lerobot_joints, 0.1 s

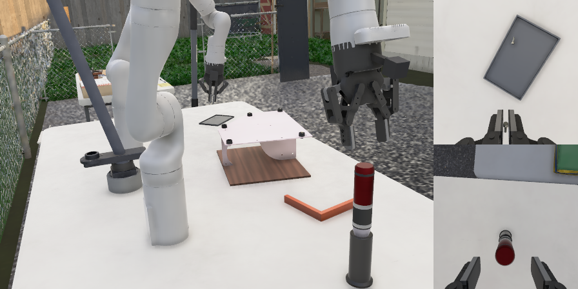R joints -57 12 -20 100 16 61 -56, 351 -638 286, 2 -23 -97, -100 -6 0, 60. L joints -10 30 11 106 3 50 -53, 434 484 123, -12 9 -99, 94 -32 -14, 6. Camera -79 -1207 510, 28 91 -32, 95 -31 -6
{"right_j1.pos": -56.5, "right_j2.pos": 12.0, "right_j3.pos": -20.3, "right_j4.pos": 99.6, "right_j5.pos": 16.0, "right_j6.pos": 61.4, "right_j7.pos": -56.0, "right_grip.pos": 71, "left_j1.pos": -9.7, "left_j2.pos": 29.6, "left_j3.pos": 10.7, "left_j4.pos": 105.9, "left_j5.pos": 2.6, "left_j6.pos": 49.7, "left_j7.pos": -53.1, "left_grip.pos": 7}

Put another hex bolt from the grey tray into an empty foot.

{"right_j1.pos": -56.6, "right_j2.pos": 12.0, "right_j3.pos": -20.3, "right_j4.pos": 99.6, "right_j5.pos": 15.9, "right_j6.pos": 61.4, "right_j7.pos": -56.0, "right_grip.pos": 71, "left_j1.pos": 0.7, "left_j2.pos": 26.3, "left_j3.pos": 11.7, "left_j4.pos": 107.9, "left_j5.pos": 8.1, "left_j6.pos": 54.7, "left_j7.pos": -61.2, "left_grip.pos": 0}
